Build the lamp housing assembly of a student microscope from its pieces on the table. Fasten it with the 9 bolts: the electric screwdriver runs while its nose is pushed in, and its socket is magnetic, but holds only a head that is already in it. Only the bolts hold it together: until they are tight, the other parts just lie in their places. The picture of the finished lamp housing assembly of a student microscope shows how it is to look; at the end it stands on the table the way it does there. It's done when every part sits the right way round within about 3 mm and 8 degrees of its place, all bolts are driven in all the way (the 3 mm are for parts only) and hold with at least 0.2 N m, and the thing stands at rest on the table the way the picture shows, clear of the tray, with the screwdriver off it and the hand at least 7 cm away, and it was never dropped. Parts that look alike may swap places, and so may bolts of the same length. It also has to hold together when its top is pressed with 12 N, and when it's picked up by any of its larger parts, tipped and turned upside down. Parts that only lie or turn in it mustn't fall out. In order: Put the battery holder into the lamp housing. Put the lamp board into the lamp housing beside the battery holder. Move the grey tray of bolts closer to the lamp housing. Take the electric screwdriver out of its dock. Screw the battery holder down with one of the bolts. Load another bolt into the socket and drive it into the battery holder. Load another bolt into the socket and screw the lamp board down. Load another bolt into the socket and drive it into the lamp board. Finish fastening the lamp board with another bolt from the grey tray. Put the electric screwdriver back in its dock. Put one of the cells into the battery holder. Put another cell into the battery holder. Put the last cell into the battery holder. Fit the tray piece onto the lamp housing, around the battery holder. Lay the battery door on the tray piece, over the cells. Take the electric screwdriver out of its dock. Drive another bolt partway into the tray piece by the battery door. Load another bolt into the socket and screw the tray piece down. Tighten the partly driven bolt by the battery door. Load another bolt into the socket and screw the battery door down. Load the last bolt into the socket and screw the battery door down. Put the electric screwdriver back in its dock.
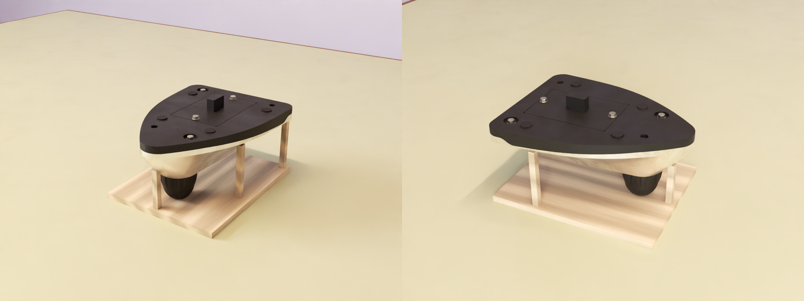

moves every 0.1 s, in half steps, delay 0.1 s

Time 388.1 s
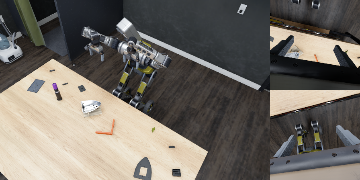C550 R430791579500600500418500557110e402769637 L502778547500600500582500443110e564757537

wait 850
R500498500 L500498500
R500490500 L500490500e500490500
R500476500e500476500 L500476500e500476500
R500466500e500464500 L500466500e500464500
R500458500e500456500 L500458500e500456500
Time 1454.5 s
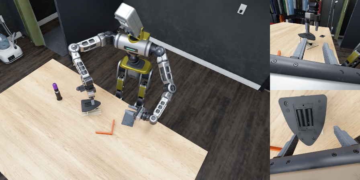C550 R423837504500600500462500592098e391760564 L496820472410500545544514589044e579802509

R453498578502426500500
R451506578502424500496
R451512580500424500500
R451518580500422500496
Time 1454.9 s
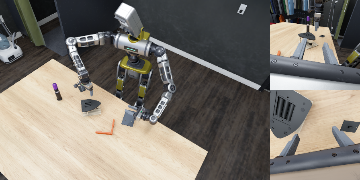C550 R412837522500600499415500553090e383759582 L496820472411500545544514589044e579802509

R451522578502422500500
R453526576502424500496
R455534576502426500500
R455540576500428500496
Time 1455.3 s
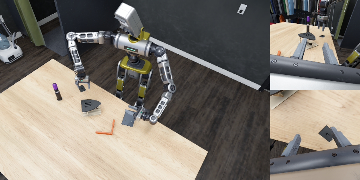C550 R402841538500600499400500504082e379760601 L496820472410500545544514589044e579802509

R459540568500434500500
R464538558500444500496
R474532541500460500500
R485522527500474500496
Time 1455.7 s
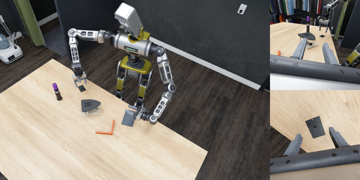C550 R392851554501600499412500452074e380761615 L496820472410500545544514589044e579802509

R493512514500486500500
R496504506500496502496
hold
R500500498500500500496
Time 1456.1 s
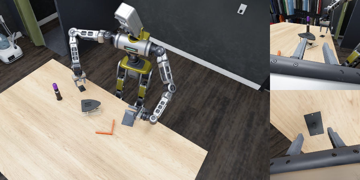C550 R391853556500600499417500445066e381761618 L496820472410500545544514589044e579802509

hold
R500500500500500500496
hold
R500500500500500500496
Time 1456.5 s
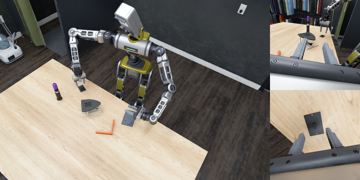C550 R391853556500600499417500444058e381761618 L496820472410500545544514589044e579802509

hold
R500500500500500500496
hold
R500500500500500500496
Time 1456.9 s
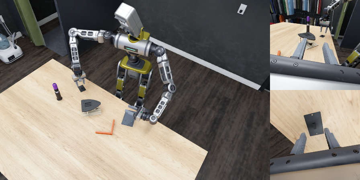C550 R391853556500600499417500444050e381761618 L496820472410500545544514589044e579802509

hold
R500500500500500500496
hold
R500500500500500500496
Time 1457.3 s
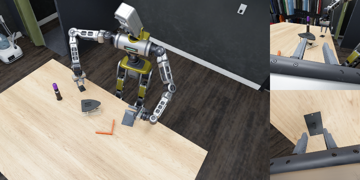C550 R391853556500600499417500444042e381761618 L496820472410500545544514589044e579802509

hold
R500500500500500500496
hold
R500500500500500500496
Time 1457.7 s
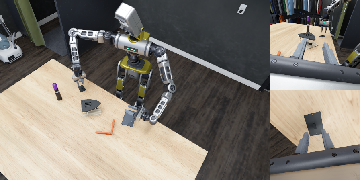C550 R391853556500600499417500444034e381761618 L496820472410500545544514589044e579802509

hold
R500500500500500500496
hold
R500500500500500500496
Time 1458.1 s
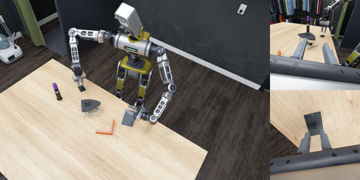C550 R391853556500600499417500444026e381761618 L496820472410500545544514589044e579802509

hold
R500500500500500500496
hold
hold
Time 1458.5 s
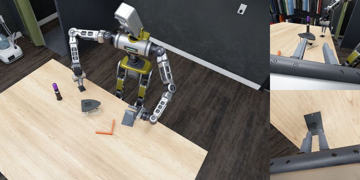C550 R391853556500600499417500444018e381761618 L496820472410500545544514589044e579802509

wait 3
R500500500500500500503
hold
R500500500500500500496
hold
